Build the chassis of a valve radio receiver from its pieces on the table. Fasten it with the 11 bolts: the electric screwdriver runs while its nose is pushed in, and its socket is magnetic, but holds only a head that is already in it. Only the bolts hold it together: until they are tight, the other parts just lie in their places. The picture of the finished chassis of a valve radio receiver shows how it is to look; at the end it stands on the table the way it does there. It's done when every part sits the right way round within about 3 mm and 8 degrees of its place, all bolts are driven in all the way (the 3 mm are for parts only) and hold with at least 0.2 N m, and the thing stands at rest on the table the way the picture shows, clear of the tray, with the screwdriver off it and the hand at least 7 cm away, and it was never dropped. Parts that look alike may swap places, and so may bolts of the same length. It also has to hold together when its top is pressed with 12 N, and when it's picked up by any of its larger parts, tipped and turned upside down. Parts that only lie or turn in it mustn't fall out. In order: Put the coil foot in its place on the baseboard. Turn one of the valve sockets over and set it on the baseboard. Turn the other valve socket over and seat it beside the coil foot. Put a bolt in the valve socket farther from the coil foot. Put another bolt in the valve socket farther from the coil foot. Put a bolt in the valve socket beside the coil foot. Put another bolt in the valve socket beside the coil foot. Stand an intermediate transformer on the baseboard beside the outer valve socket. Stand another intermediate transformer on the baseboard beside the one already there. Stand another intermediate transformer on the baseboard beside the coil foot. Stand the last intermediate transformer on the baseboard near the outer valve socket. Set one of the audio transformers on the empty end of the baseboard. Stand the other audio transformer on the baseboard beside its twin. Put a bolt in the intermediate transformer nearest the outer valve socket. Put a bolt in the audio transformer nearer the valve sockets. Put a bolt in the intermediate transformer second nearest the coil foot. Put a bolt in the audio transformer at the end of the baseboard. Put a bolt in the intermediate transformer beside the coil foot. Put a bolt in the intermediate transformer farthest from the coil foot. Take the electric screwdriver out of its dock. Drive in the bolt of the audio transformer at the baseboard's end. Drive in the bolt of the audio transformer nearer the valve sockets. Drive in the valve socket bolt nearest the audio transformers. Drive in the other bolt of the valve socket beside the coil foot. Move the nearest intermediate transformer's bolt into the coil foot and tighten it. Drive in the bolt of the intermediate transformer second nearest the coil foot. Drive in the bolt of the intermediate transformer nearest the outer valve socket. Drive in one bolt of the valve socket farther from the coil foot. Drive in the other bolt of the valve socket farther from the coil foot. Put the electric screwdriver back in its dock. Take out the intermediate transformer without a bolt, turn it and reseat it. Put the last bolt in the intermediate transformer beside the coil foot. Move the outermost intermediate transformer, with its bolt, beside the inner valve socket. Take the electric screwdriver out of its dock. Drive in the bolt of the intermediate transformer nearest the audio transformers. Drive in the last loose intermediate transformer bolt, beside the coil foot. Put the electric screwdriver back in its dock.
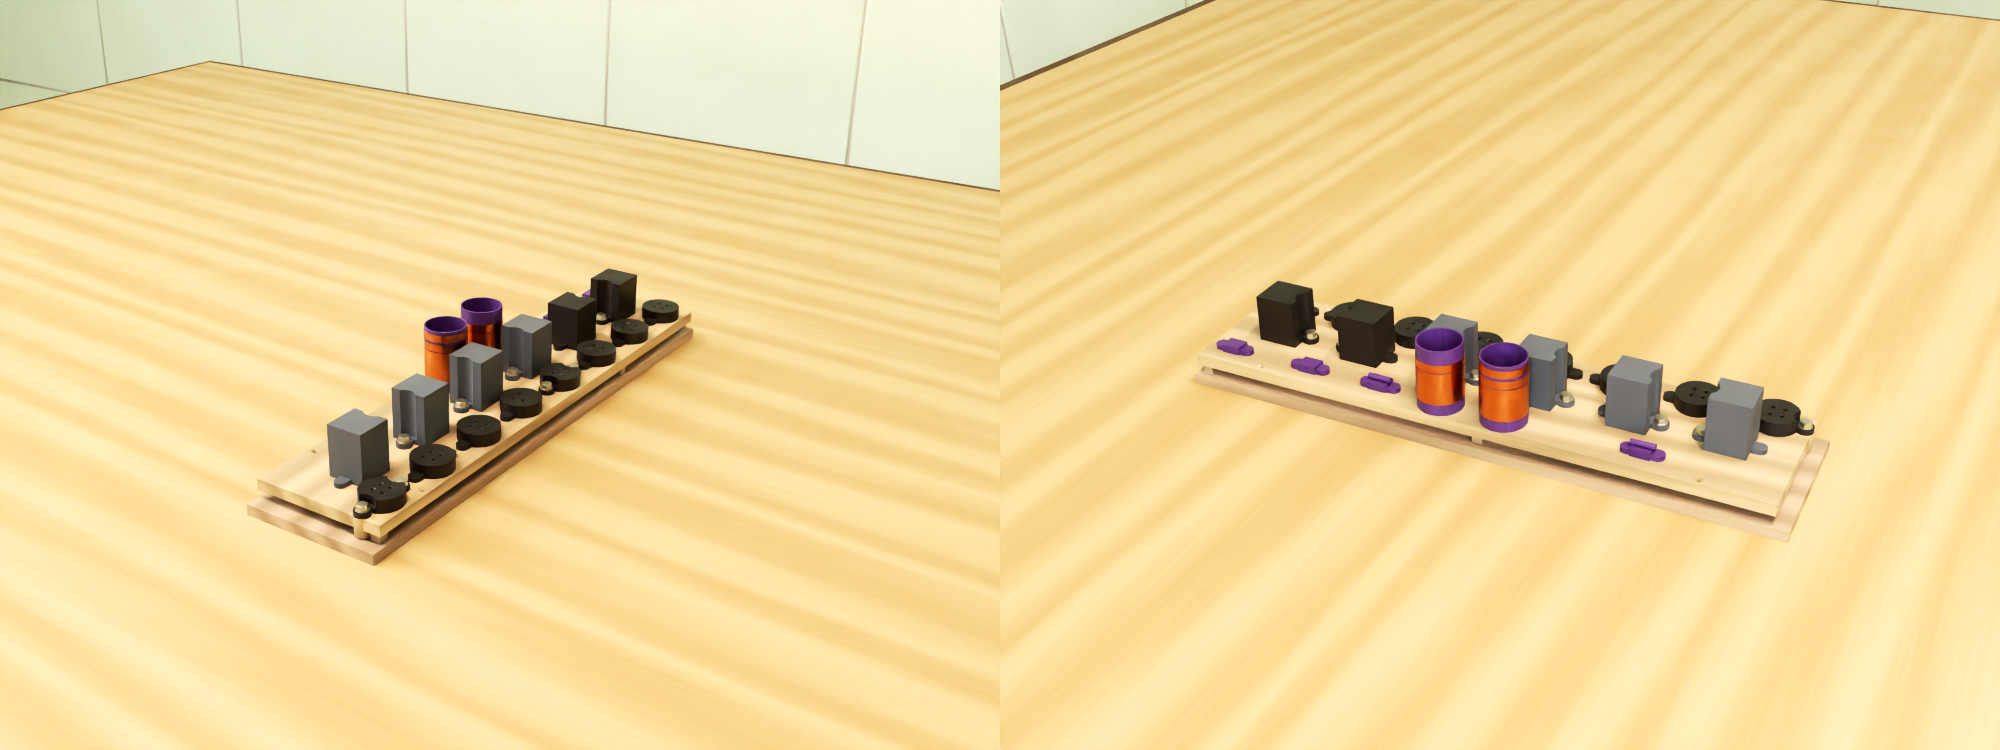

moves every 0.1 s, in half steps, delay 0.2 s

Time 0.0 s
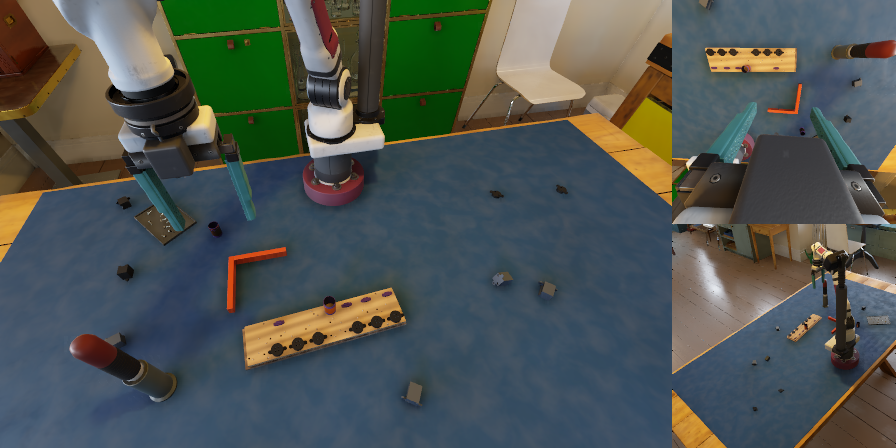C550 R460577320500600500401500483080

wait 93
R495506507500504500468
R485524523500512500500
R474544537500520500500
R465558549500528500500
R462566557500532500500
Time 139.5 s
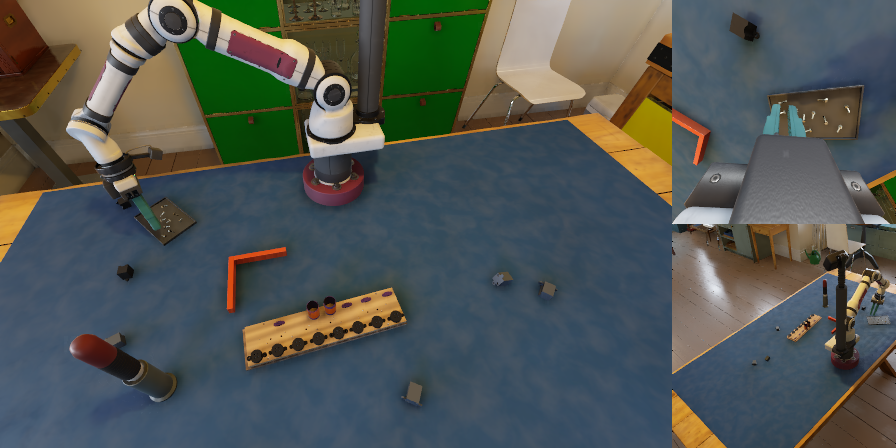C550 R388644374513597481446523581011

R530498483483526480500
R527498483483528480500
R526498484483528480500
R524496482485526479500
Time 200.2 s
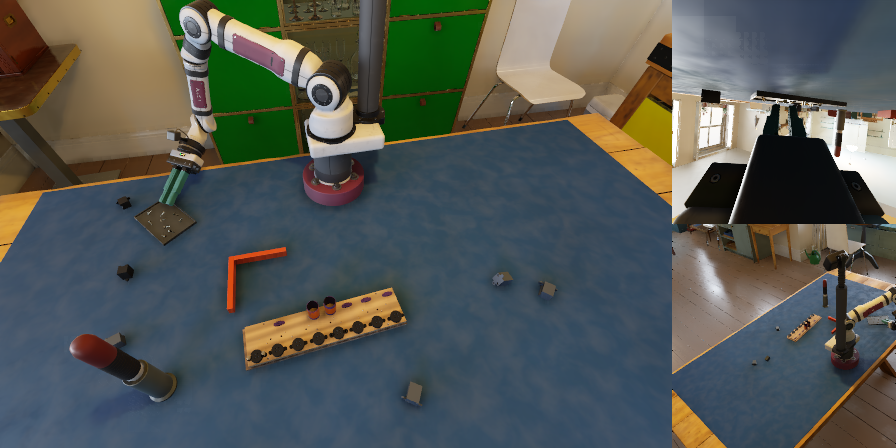C550 R382648398467542415593500464012

R500504490
R497504490
R495506491
R495506491
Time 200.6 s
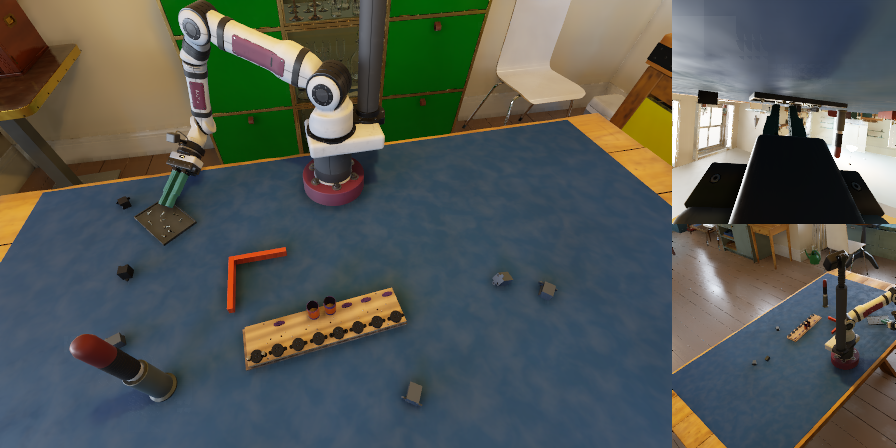C550 R382649396467542415593500464012

R497504490
R498504491
R496504493
R496502493
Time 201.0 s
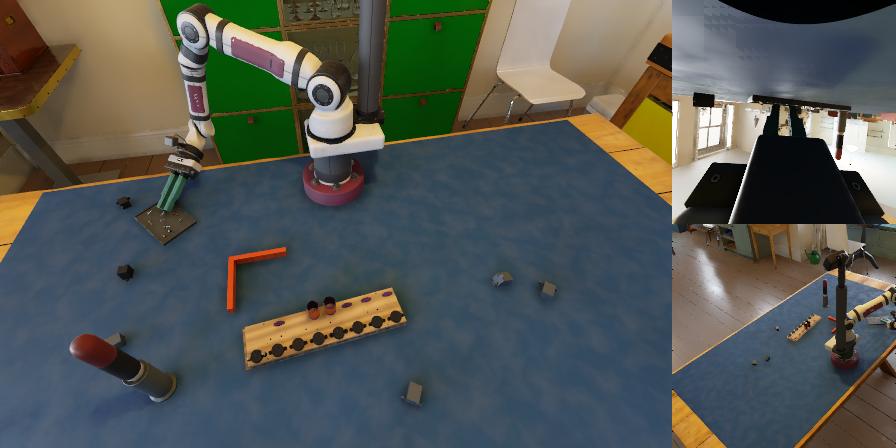C550 R381650394467542415593500464012

R498502494
R499502496
hold
R500500497
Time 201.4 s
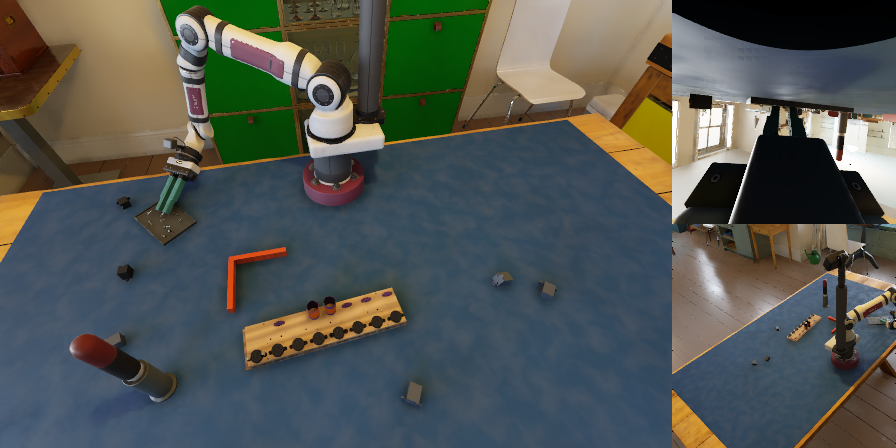C550 R381650392467542415593500464012

R502500499500500500488
R500500500
hold
hold
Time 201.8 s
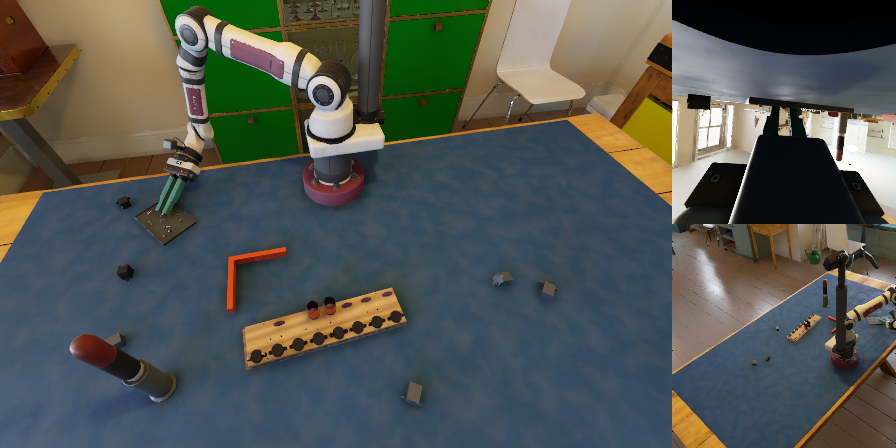C550 R381650392467542415593500464010

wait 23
R504490492501498502500
R508472478504494505500
R513466456509486508500
R521472431513478513500
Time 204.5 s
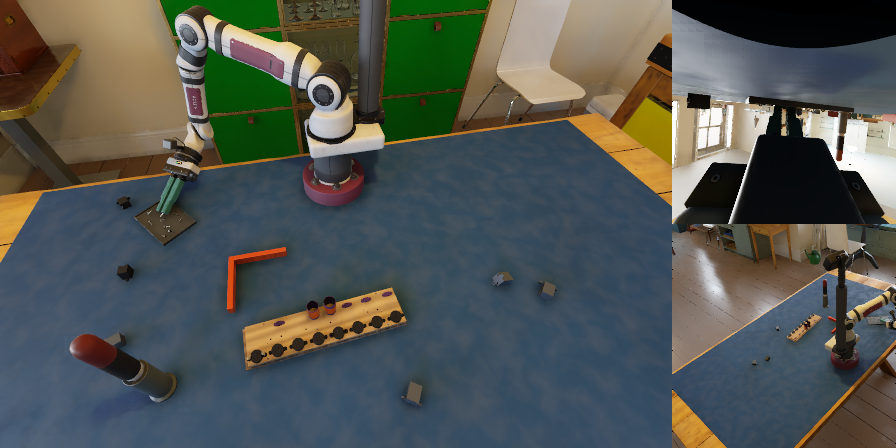C550 R381650391467542415593500464006

R531480418516472516500
R534484415517470517500
R538486417517470517500
R543490420517470517500
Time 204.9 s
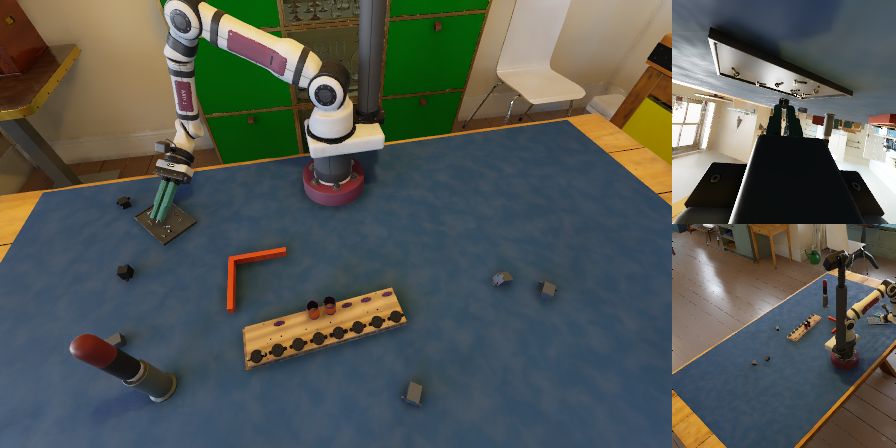C550 R385644378475548416597512478006

R547492422517470517500
R551492424517470517500
R554492427517470517500
R556492430517470517500
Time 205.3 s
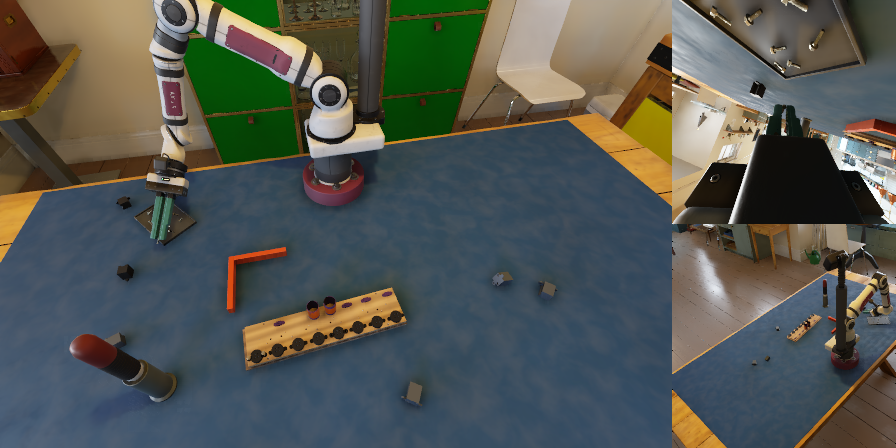C550 R394641361486557419597526502006

R561492432518470516500
R563494432518472516500
R563494432517472517500
R566496438517470517500
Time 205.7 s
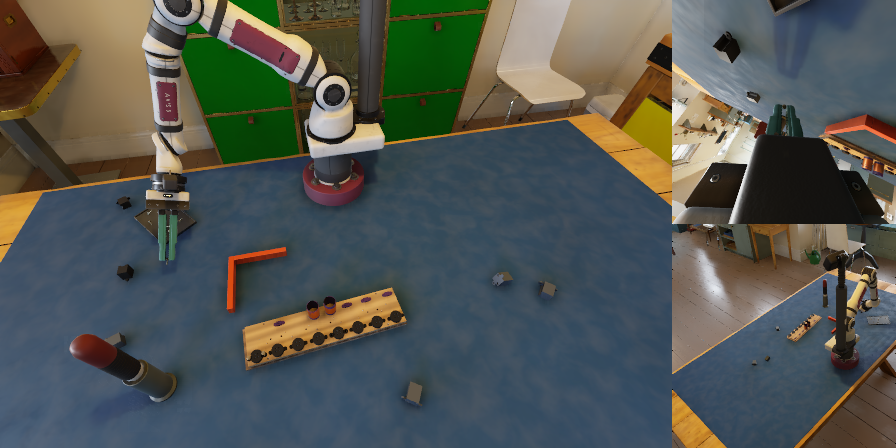C550 R408639343496568427588537530006

R567496442517470514500
R569496446517470514500
R572498449517470517500
R573500453517472517500
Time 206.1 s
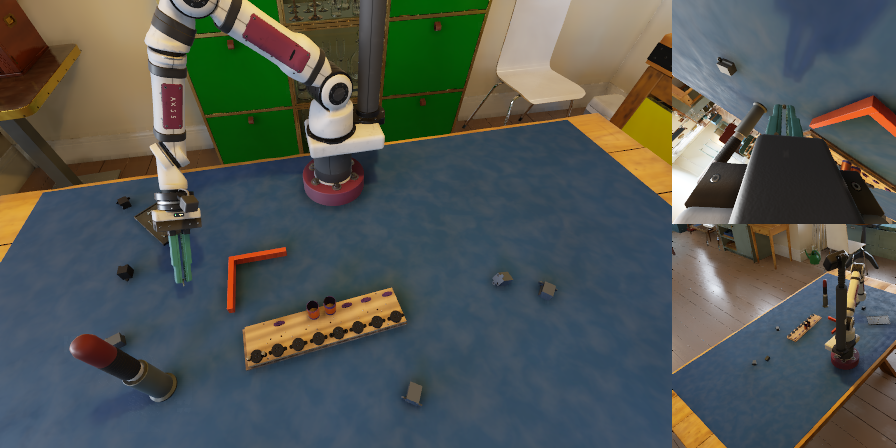C550 R420639331501576435576542550006

R575500459518472516500
R578498462518470516500
R579496466517470514500
R577496468517472514500
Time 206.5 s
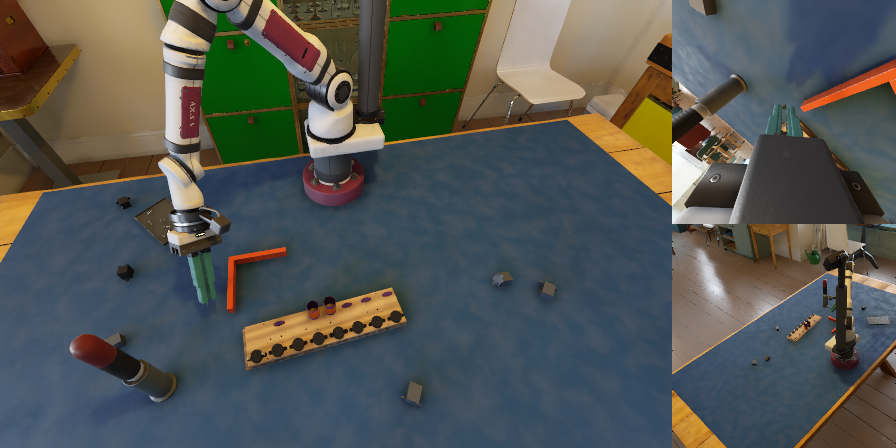C550 R436639321503585447558542570006

R575498472517472514500
R574498473516472516500
R575498477516474516500
R577500480516476513500
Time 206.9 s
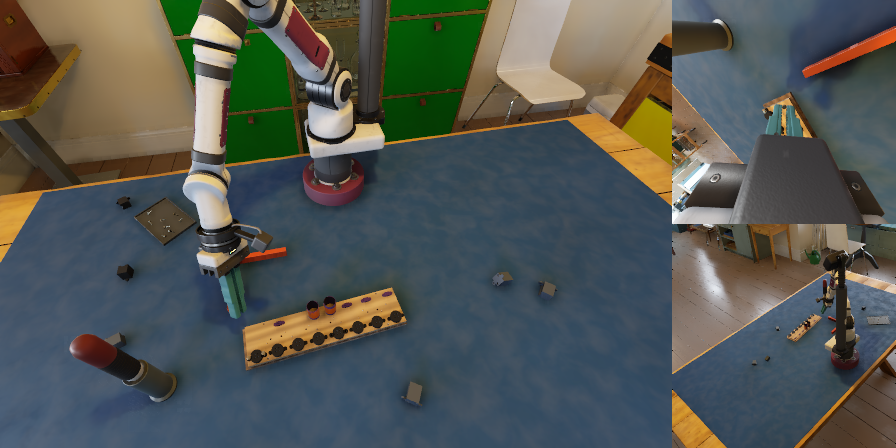C550 R453638314502591459536537585006

R578500485517474514500
R581502488518472516500
R583504491518472516500
R584504495518472516500
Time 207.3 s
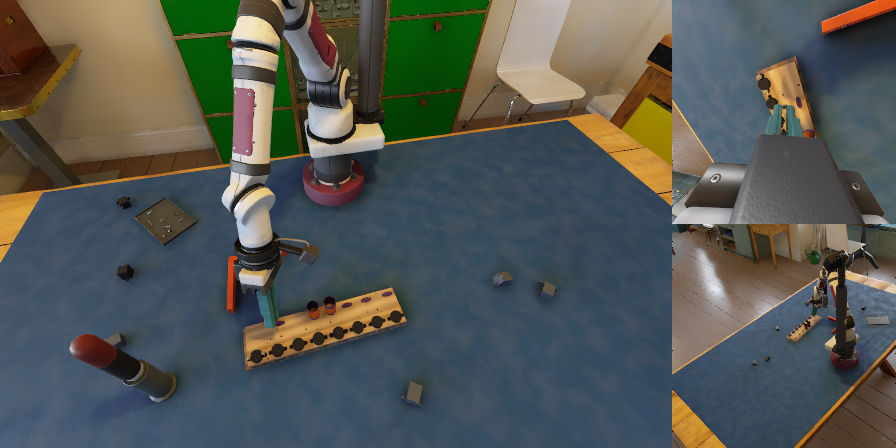C550 R470638310498596471515529595006

R585504500518472516500
R585506503517472514500
R578508506516474513500
R566512508515476511500
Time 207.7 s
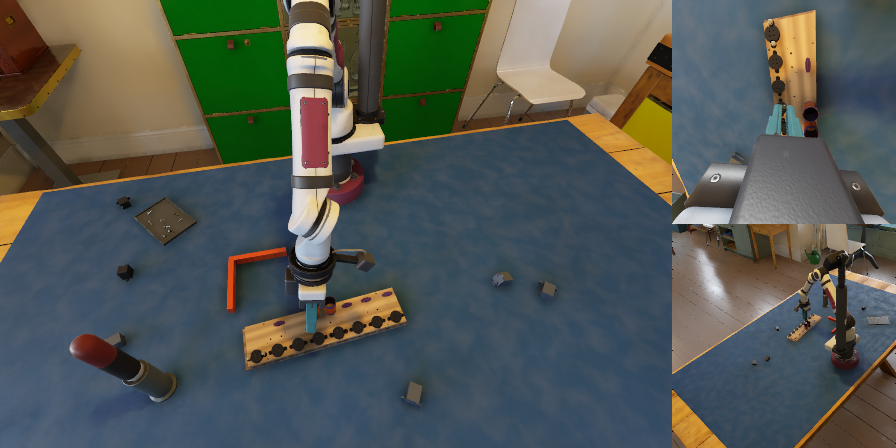C550 R488639308489598483491516598006

R545520507512484508500
R519528505
R504526502
hold
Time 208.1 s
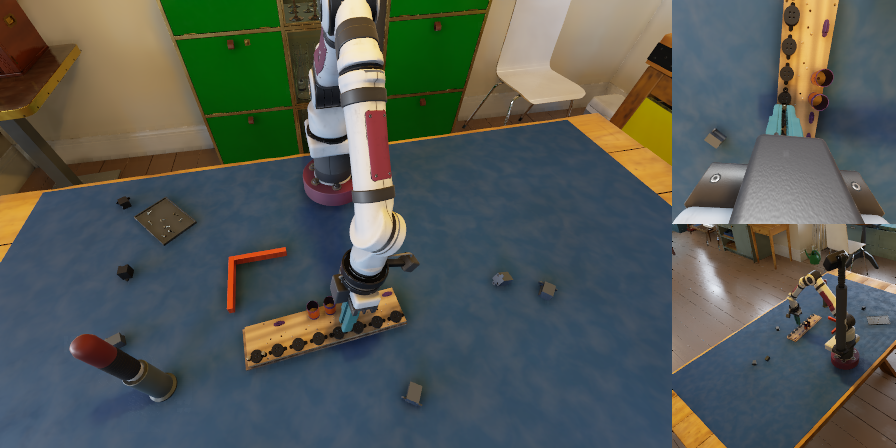C550 R502642310482598492474503596006

hold
hold
hold
hold
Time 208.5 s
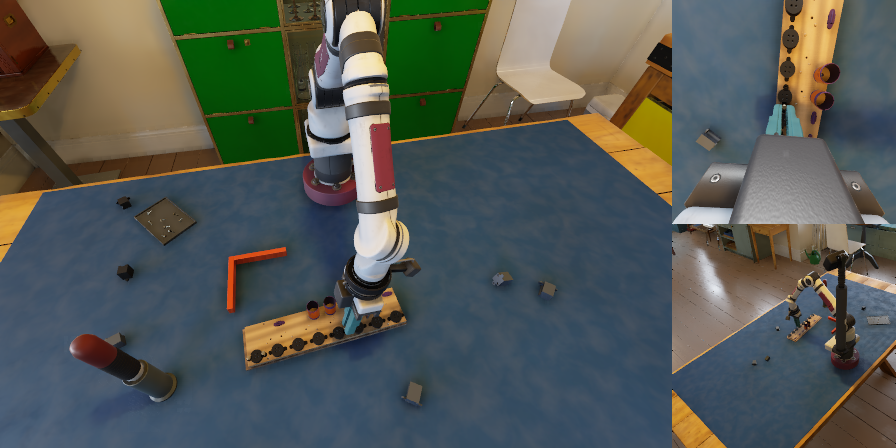C550 R502645310482598492474504596006

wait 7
R499502498
hold
R500502500
R500502500
R500502500
R500502500
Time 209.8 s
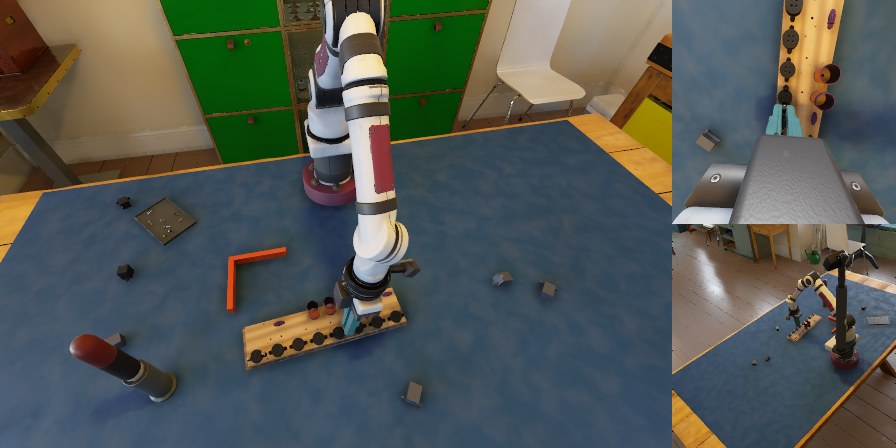C550 R502645310482598492474503596006

hold
R500502500
hold
R502502499
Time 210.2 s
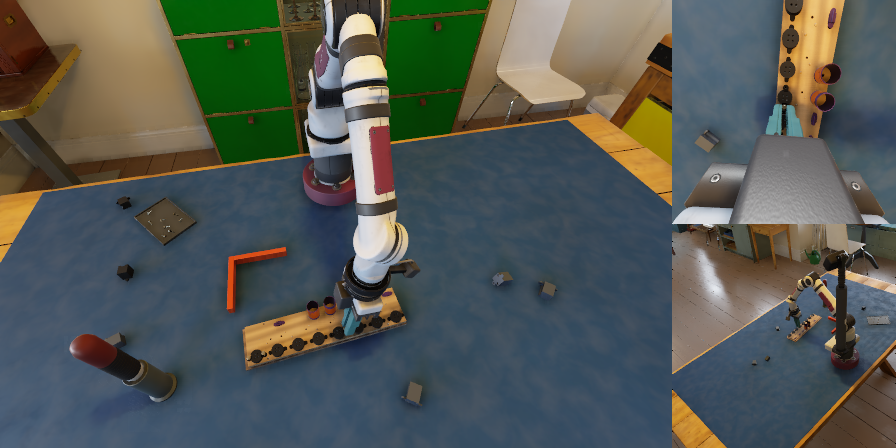C550 R502646310482598492474503596006

R500502500
R500504500
R500504500
hold
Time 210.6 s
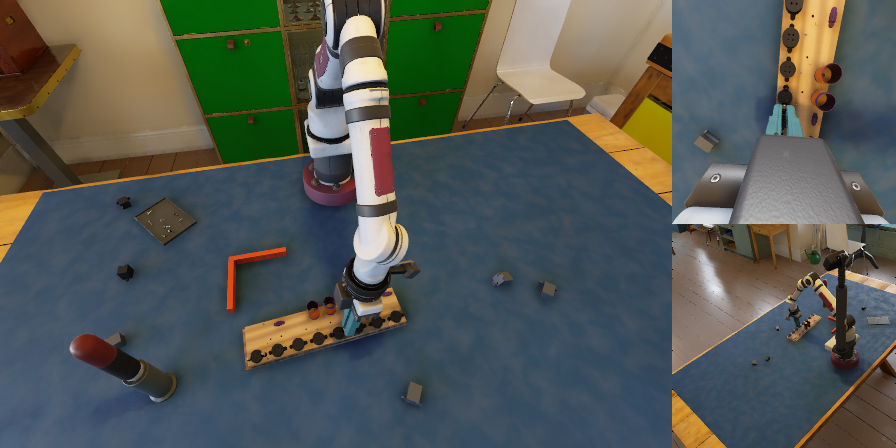C550 R502646310482598492474504596006

hold
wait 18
R500502500500500500515
R500502500500500500504
R500500500
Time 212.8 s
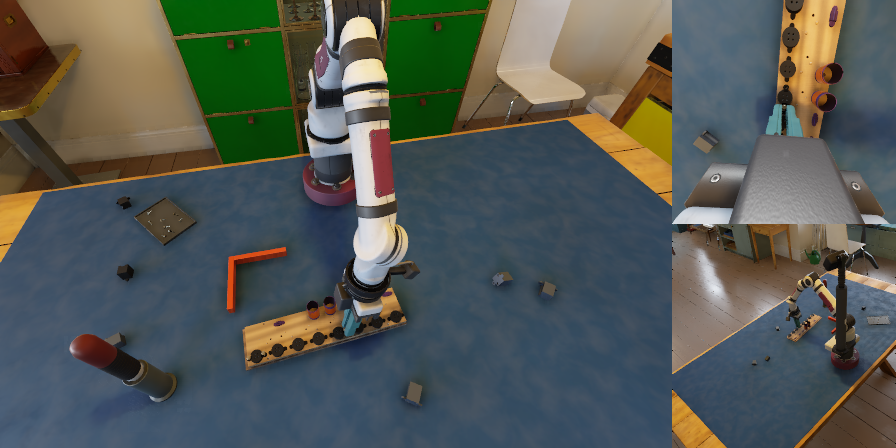C550 R502646310482598492474504596006

hold
hold
hold
R500496500
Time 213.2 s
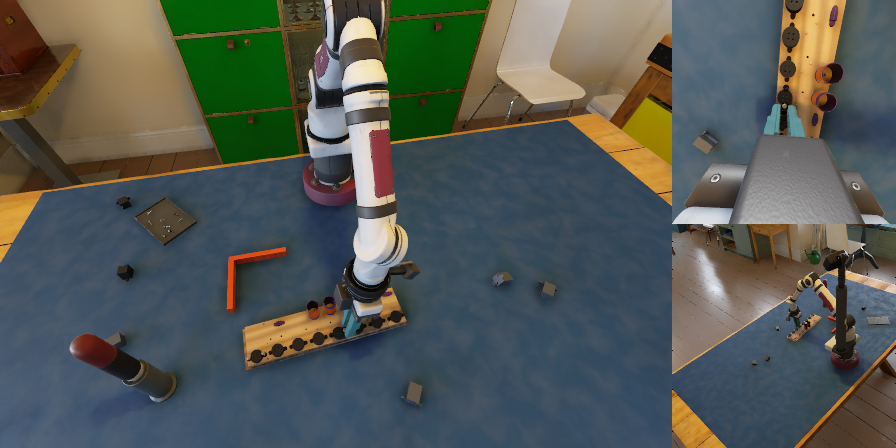C550 R502647310482598492474504596010

R497476500
R486456499500498500500
R455458496502496499500
R420472494503494497504
